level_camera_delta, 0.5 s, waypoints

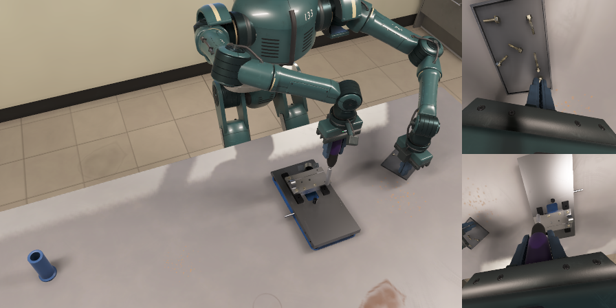R 288 892 798, 0 100 0, -94 0 -35, 35. L 567 1075 875, -1 100 0, 42 0 -91, 3. Base. Camera 1091, 0 75 66, 100 0 0

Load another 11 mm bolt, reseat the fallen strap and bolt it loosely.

R518428518501499500465 L481465499489545516497 B500500500
